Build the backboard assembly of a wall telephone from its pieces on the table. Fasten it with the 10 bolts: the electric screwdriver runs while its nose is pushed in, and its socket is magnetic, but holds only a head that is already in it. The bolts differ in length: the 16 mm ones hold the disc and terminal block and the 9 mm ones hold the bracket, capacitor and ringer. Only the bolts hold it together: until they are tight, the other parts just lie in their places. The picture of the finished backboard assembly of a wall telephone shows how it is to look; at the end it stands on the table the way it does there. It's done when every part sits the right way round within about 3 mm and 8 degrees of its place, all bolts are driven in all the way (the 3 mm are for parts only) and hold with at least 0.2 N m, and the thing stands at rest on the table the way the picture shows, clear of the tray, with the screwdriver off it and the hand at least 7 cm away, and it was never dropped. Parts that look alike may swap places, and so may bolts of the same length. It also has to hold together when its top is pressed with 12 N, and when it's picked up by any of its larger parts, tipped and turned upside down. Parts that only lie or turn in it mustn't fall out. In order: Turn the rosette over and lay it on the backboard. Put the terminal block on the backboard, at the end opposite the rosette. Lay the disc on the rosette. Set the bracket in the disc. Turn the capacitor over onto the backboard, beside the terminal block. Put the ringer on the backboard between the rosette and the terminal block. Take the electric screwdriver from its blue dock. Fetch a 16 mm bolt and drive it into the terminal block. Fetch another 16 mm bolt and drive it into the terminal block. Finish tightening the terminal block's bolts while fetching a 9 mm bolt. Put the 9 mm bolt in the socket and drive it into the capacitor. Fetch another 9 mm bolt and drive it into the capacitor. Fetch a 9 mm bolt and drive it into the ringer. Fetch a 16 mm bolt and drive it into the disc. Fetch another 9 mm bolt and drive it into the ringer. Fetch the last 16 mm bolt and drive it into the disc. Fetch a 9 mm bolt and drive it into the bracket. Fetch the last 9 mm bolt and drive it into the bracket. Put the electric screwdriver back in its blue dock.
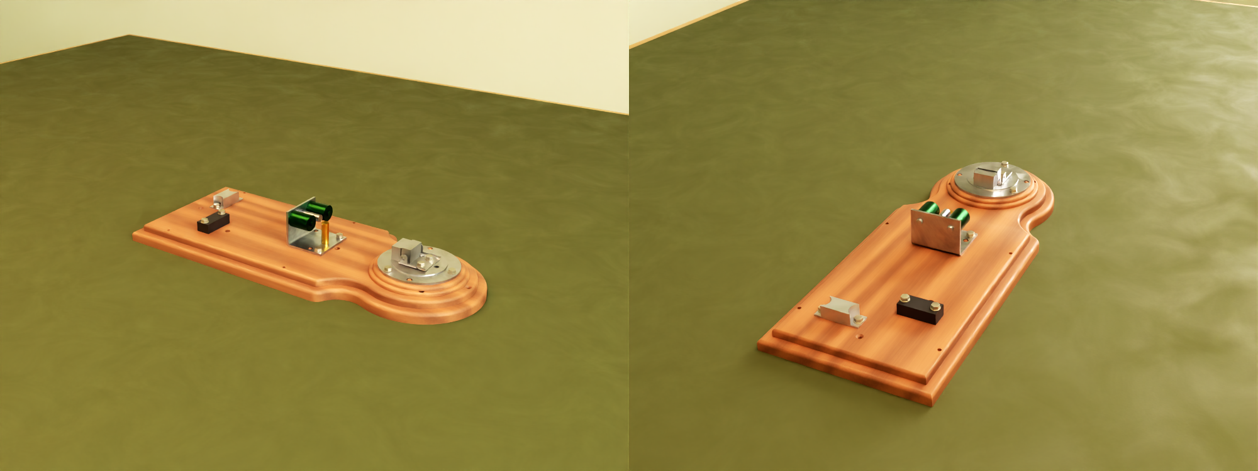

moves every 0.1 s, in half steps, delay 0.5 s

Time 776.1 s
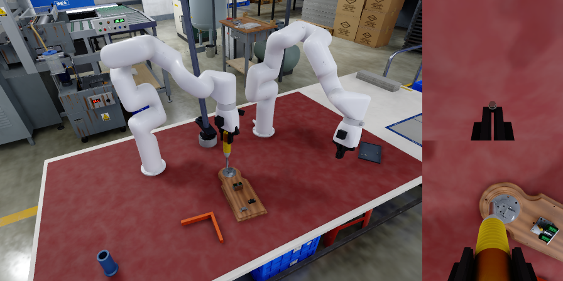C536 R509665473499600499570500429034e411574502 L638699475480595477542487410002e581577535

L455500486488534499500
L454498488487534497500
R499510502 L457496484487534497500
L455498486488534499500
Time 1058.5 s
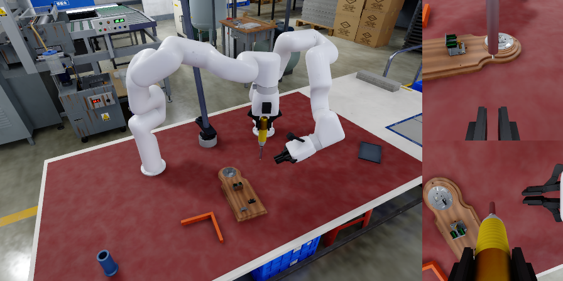C536 R546645465499600501599501489034e441578476 L566692466411545494493500600010e590581529

hold
hold
hold
hold
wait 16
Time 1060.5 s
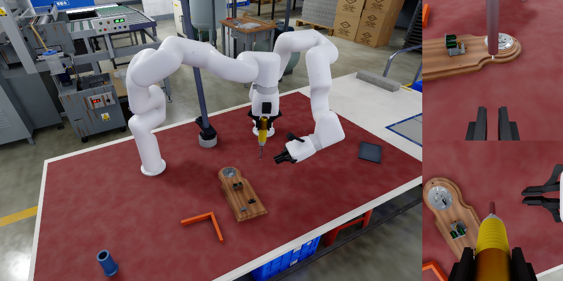C536 R546645465499600501599501489034e441578476 L566692466411545494493500600010e590581529

hold
hold
hold
hold
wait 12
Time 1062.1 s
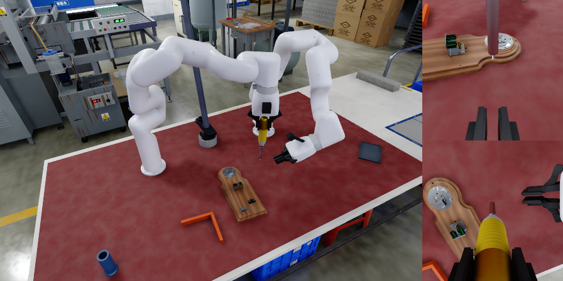C536 R546645465499600501599501489034e441578476 L566692466411545494493500600010e590581529

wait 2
R497498500
R482502501
R460504502
R435508506
R414510507498500499500
R404516510
R406520511
R414520510
R428516508
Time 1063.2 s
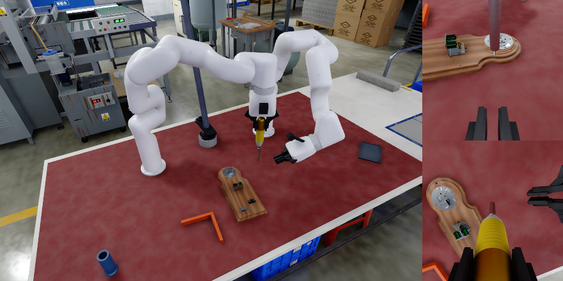C536 R540646465500600501599500489034e433575481 L566692466411544494493500600010e590581529

R459522504
R482536501
R494540501
R502530501498500499500
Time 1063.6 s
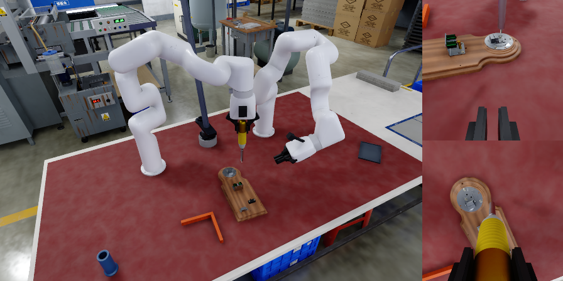C536 R520650467500600500599500490034e416573496 L566692466411544494493500600010e590581529

R503516500
hold
R500498500
hold
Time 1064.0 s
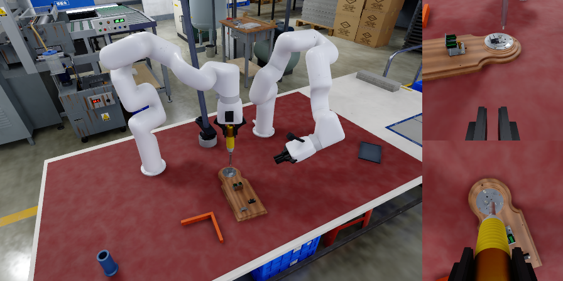C536 R512657468500600500599500489034e412574499 L566692466411544494493500600010e590581529

hold
hold
hold
hold
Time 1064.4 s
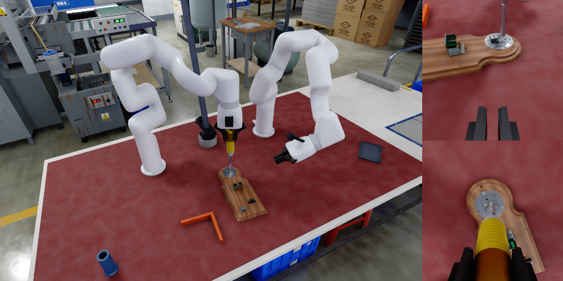C536 R512660468501600500599499489034e412574499 L566692466411545494493500600010e590581529

hold
hold
hold
hold
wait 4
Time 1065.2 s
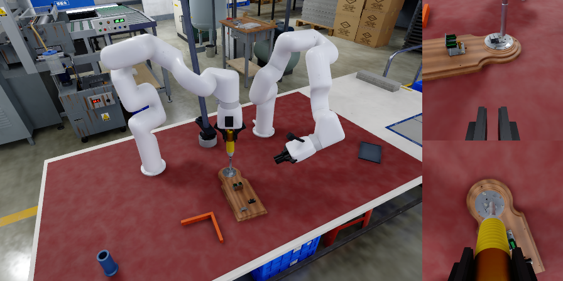C536 R512660468501600500599499489034e412574499 L566692466411545494493500600010e590581529

hold
hold
hold
hold
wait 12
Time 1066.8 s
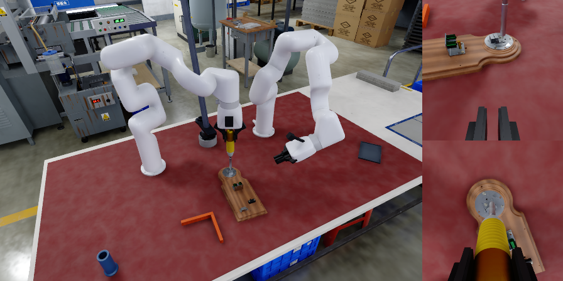C536 R512660468501600500599499489034e412574499 L566692466411545494493500600010e590581529

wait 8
R498500499
R497502498
R497504498
R500502500
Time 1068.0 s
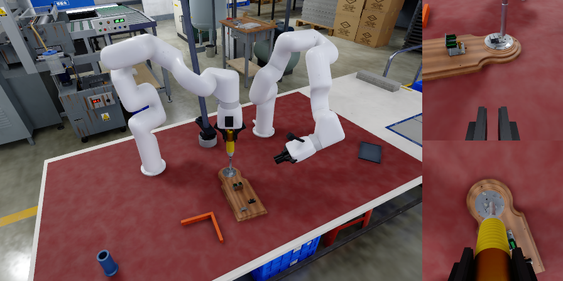C536 R512660468501600500599499489034e412574499 L566692466411545494493500600010e590581529

R500502500
R500502500
hold
hold
hold
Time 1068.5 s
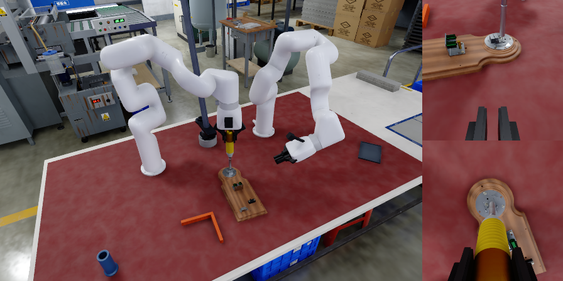C536 R512661468501600500599499489034e412574499 L566692466411545494493500600010e590581529

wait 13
R503498500
R504498501500500503500
R503498500
hold
R501500498
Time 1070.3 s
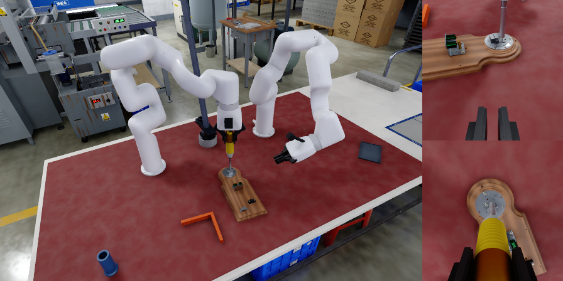C536 R512662468501600500599499489034e412574499 L566692466411545494493500600010e590581529

R500502500
R500504500
R500504500
R500504500
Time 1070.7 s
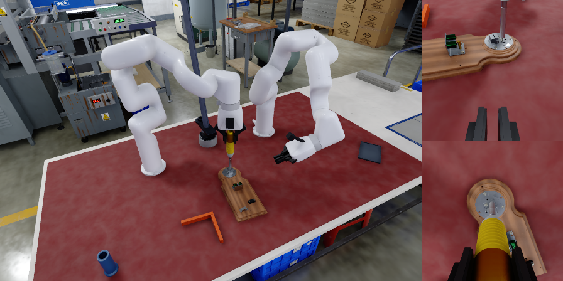C536 R513662468499600500599501489034e414573498 L566692466411545494493500600010e590581529

R500502500
R500502500
hold
hold
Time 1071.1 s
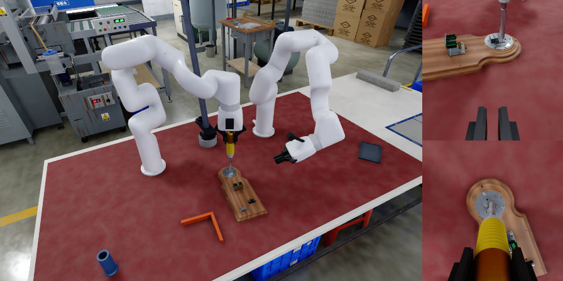C536 R513663468499600500599501489034e414573497 L566692466411545494493500600010e590581529

hold
hold
hold
hold
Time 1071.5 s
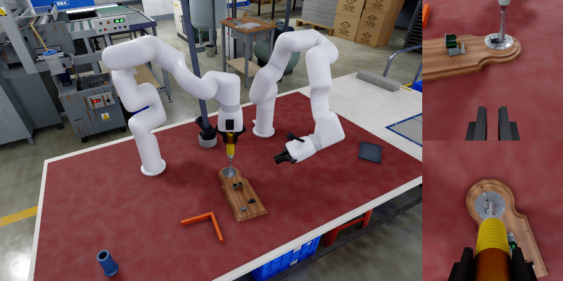C536 R513663468499600500599501489034e414573497 L566692466411545494493500600010e590581529

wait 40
L497500500
R500502500 L482500494
R500506500 L463502487
R500510500 L439504478500500497500
R500512500 L423504472
R499512502 L409504468
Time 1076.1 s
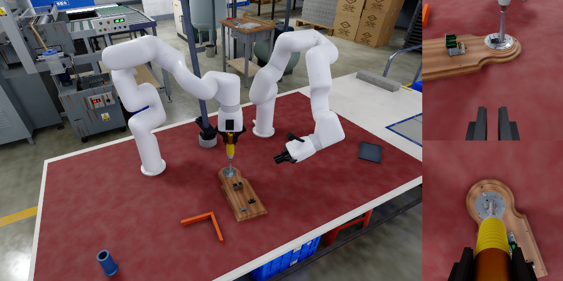C536 R513663468499600500599501489034e414573497 L566692466411545494493500600010e590581529

L405504466
L407504467500498497500
R497510500 L410506469
L428512475
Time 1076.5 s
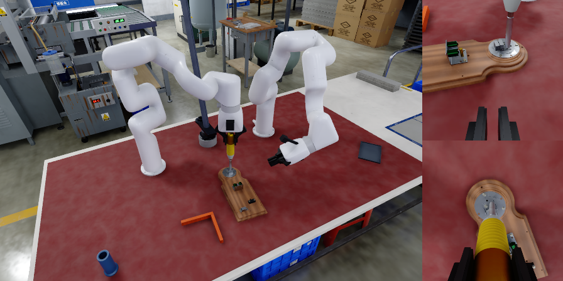C536 R513664468499600500599501489034e415573497 L554693462411545494494500600010e587581527

L453518482
L477530490
L492540497501500498500
R500510500 L500540500
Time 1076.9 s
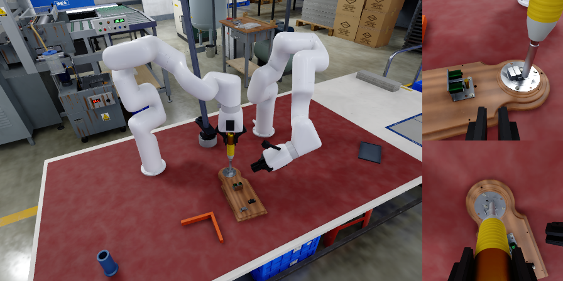C536 R513664468499600500599501489034e415573497 L534694455412546494493500600010e583581523

L502532497
L499524502
R497510500 L502516501
hold
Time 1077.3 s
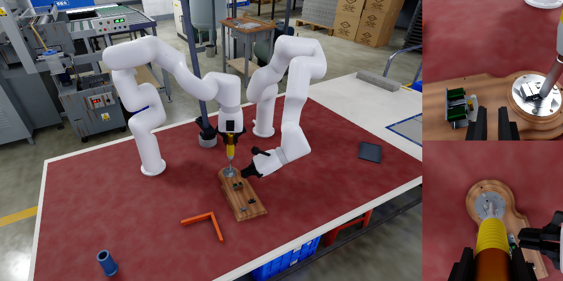C536 R513665468499600500599501489034e415573497 L527700453412547495494500600010e584585517

hold
hold
hold
hold
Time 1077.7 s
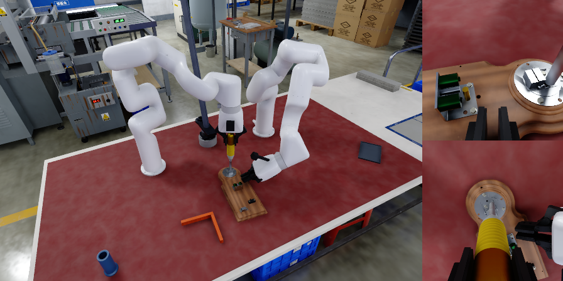C536 R513665468499600500599501489034e415573496 L527706452412547494493500600010e586588513

R499510502
hold
hold
hold
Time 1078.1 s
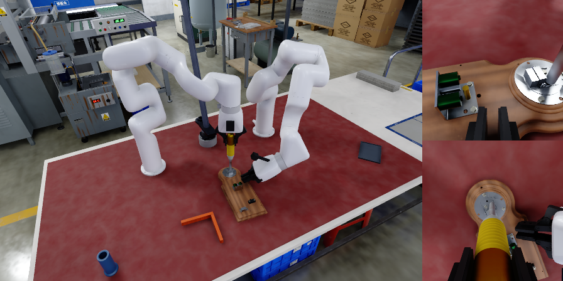C536 R513665468499600500599501489034e415573497 L527706452412547494493500600010e586588513

R497510500
hold
hold
hold
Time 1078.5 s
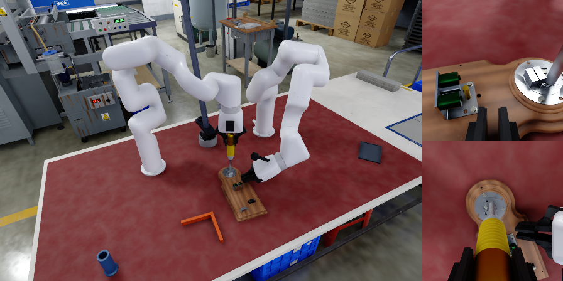C536 R513665468499600500599501489034e415573497 L527706452412547494493500600010e586588513

hold
hold
hold
hold
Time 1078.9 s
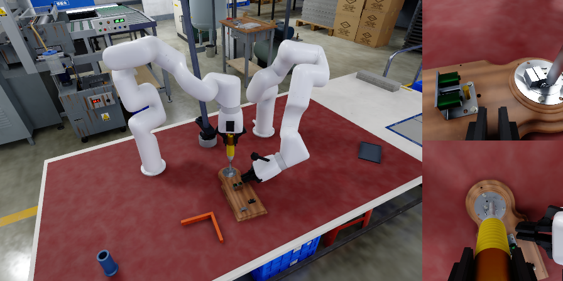C536 R513665468499600500599501489034e415573497 L527706452412547494493500600010e586588513

hold
Re504502508
hold
hold
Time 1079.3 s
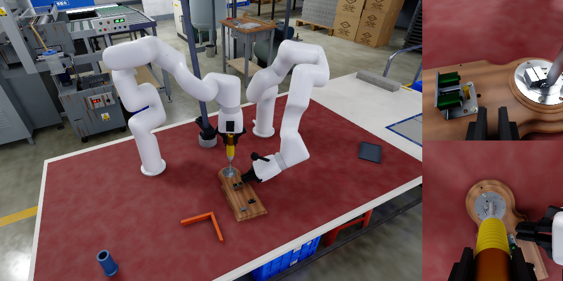C536 R513665468499600500600501490034e415573497 L527706452412547494493500600010e586588513

hold
hold
hold
hold
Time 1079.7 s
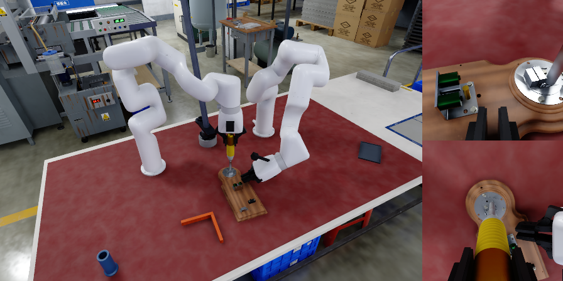C536 R513665468499600500599501489034e415573498 L527706452412547494493500600010e586588513

hold
hold
hold
R500506500
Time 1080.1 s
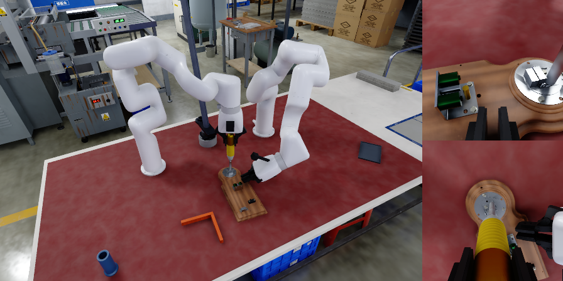C536 R513665468499600500599501489034e415573498 L527706452412547494493500600010e586588513

R500500500500496500500
R499492502498494499500
R497488500498496499500
R500482500500498500500
R501468498
R500462500
R500462500
R500472500
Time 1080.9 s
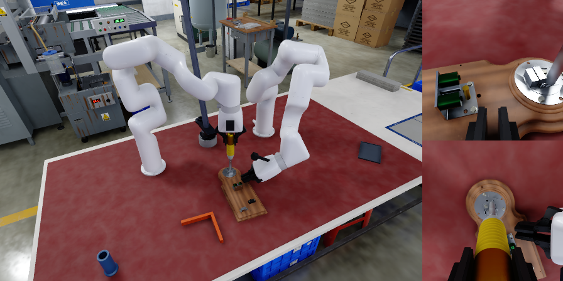C536 R512664468500600499600500492034e414574498 L527706452412547494493500600009e586588513

R503484500
hold
R500498500
hold
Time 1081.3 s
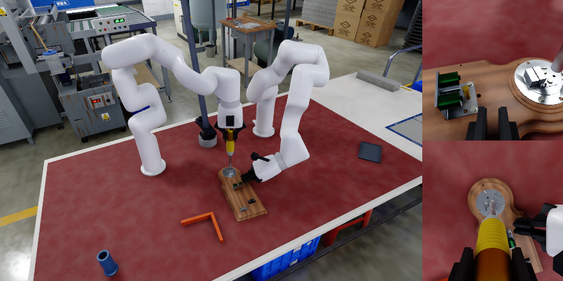C536 R512657468499600500600501493034e413574499 L527706452412547494493500600010e586588513

hold
hold
hold
hold
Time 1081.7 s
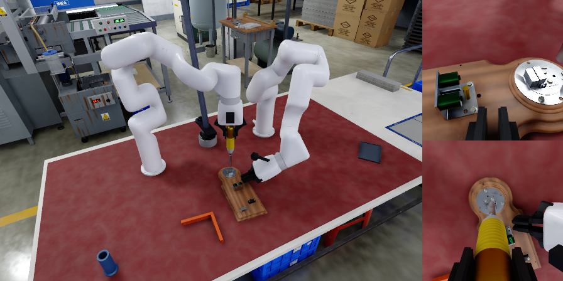C536 R513655468499600500600501492034e413574499 L527706452412547494493500600010e586588513

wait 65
R493494487 L500488500
R481488468 L499468502500500500540
R467482447500502500500 L503446500500500497540
R456480436500502500500 L515436504499500494540
R447476422500504500500 L537432513498502486540
R442476418500504500500 L561440529499506479534
R443472416500504500500 L577444531499508474500
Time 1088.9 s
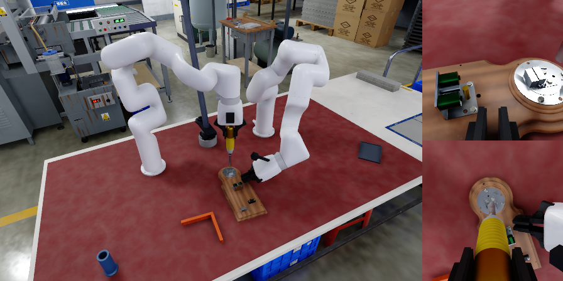C536 R511655466499600500600501493034e412574500 L527704452412547494493500600010e585586515

R447472417 L585450530501506476500
R443472414500504500500 L588448529501508473500
R437478417500504500500 L584448531501508473500
R435480420500504500500 L580444533501508473500
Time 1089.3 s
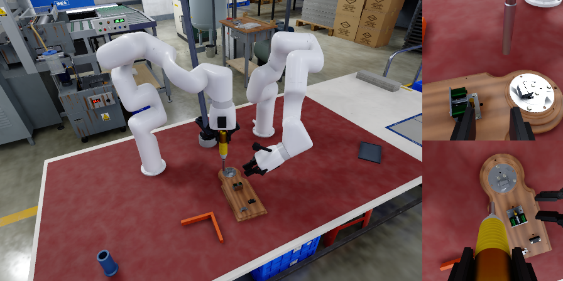C536 R501651451499600500600501491034e409575503 L533690455416554494494501600040e576577531

R440480424 L583446536502508474500
R436482426500504500500 L585444534502510474500
R429484428 L587444534502508474500
R427486431498504499500 L583448530502508474500
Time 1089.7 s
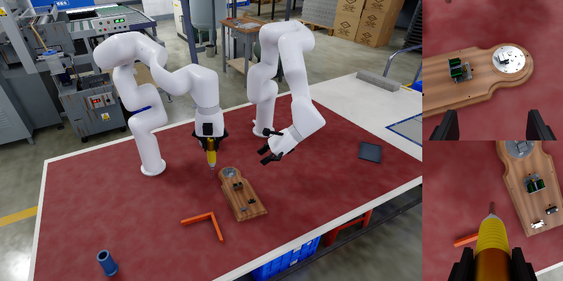C536 R489645432500600500599500488034e408575502 L551679461428569497499503600060e566573546

R430484434 L574454529503508477500
R428484433499504502500 L556464522502508481500e481504508
R425486433 L539476515500506487500
R422488431500504500500 L520488507500504493500
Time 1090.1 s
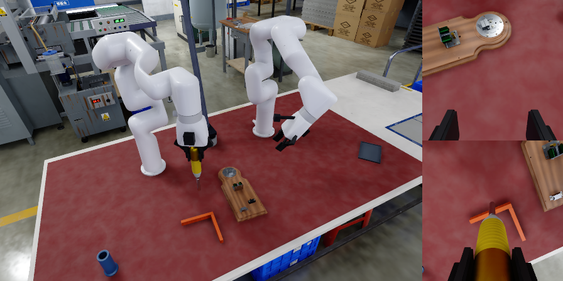C536 R474642416500600501599500485034e409574500 L568667469443582501505503600060e558573556

R423488433
R421490435500504500500
R420488437
R419492438500504500500 L500500500
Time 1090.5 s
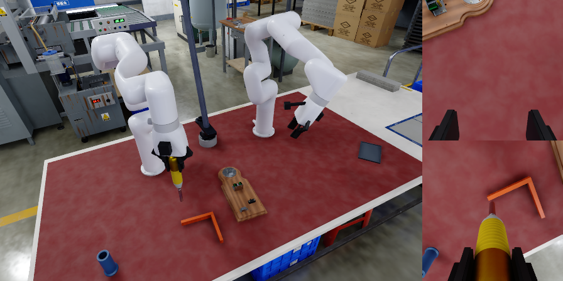C536 R458639401500600500599500483034e411573496 L582658474456590503510501599060e554574559

R423494439
R422496441500504500500
R421496445
R419496448497504500500
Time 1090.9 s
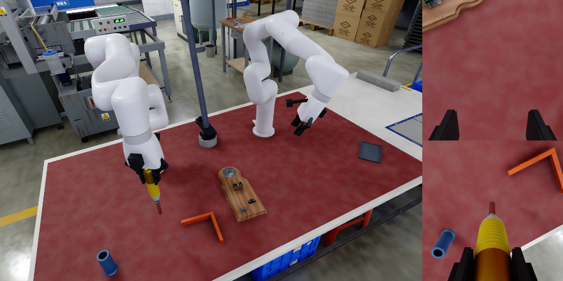C536 R441637387500600500598500481034e413573488 L584657475458591504511501599060e554574559

R419496451
R426502451500502500500
R437516454500504500500
R454534468
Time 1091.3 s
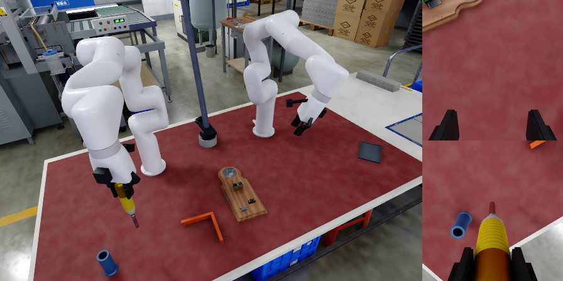C536 R424636374501600501598499478034e415573478 L584657475458591504511501599060e554574559

R467544480
R483560492
R494570498
R500572500
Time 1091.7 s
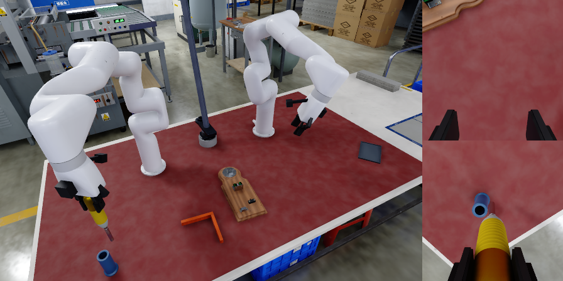C536 R407637363501600501597499476034e416575467 L584657475458591504511501599060e554574559

R500572500
R503558500
R501538498
R503520500
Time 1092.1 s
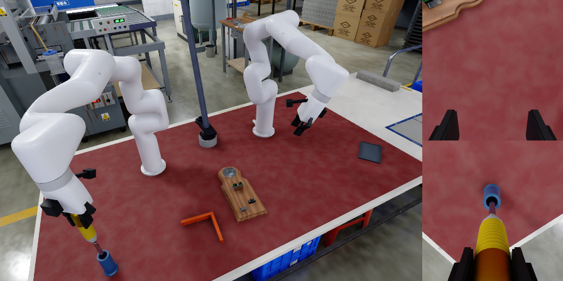C536 R401648359501600500597499475034e416576464 L584657475458591504511501599060e554574559

hold
R500496500
hold
hold
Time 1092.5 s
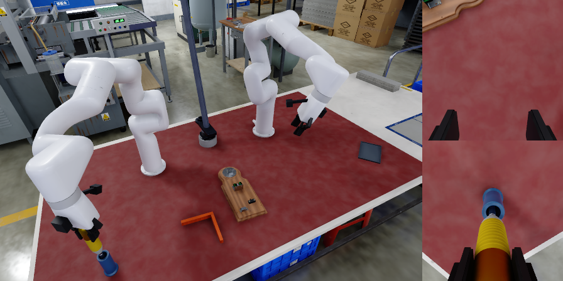C536 R401662358501600500597499475034e416577462 L584657475458591504511501599060e554574559

hold
R502502501
R502510501
R502514504
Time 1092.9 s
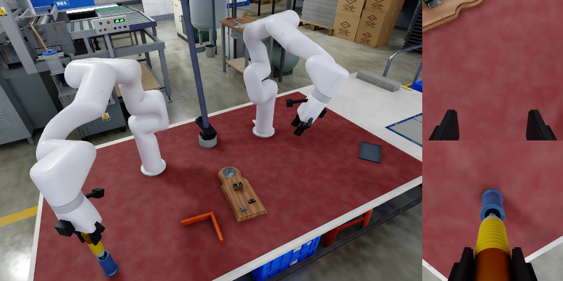C536 R401664359501600500597499475034e416577462 L584657475458591504511501599060e554574559

R500512503
R500510500
R500510500
R500508500
hold
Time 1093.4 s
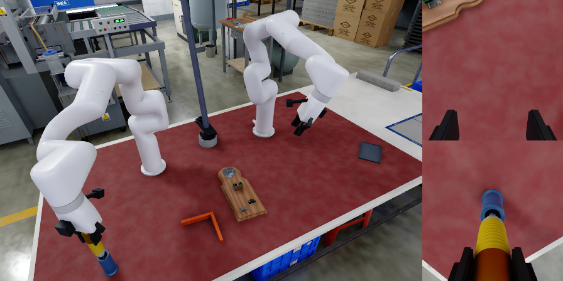C536 R401666359501600500597499475034e417577461 L584657475458591504511501599060e554574559

hold
R500498500
hold
hold
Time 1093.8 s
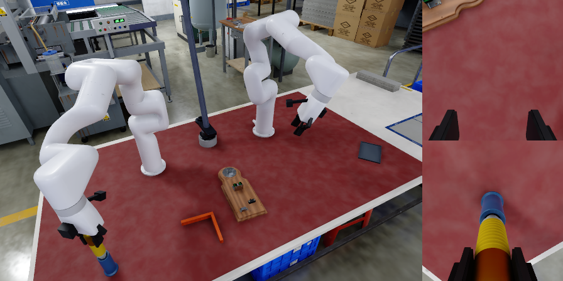C536 R401669359501600500597499475034e417578461 L584657475458591504511501599060e554574559

R500500500500500500526
hold
hold
hold
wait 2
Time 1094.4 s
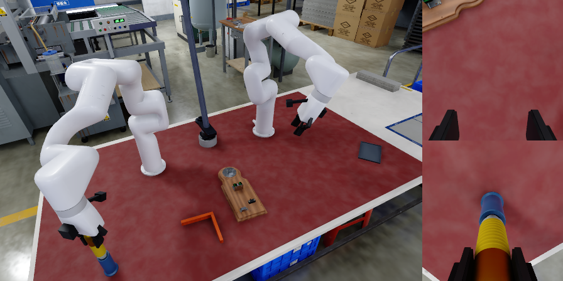C536 R401669359501600500597499475034e417578461 L584657475458591504511501599060e554574559

R500494500
R500478500
R500456500
R500436500
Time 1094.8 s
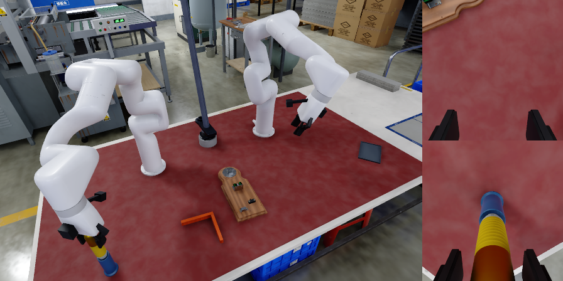C536 R401669359501600500597499475060e417578461 L584657475458591504511501599060e554574559

R500428500
R500426500
R500430500
R498448499
